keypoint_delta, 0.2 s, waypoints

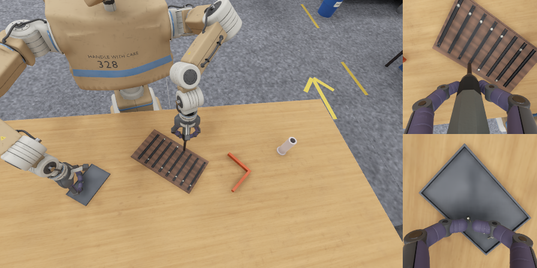R -383 865 232, 11 99 4, 30 0 -95, 5, tips 0 -11 130, 0 11 130. L 24 716 396, 0 100 0, -100 0 -7, 23, tips 0 19 145, 0 -20 146. Base. Camera 1637, 11 86 49, 99 -12 0

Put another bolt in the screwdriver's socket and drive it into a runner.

R500500500501500496499500504t500500500i500500500 L501505502514499502484499500t500477489i500534483 B500500500
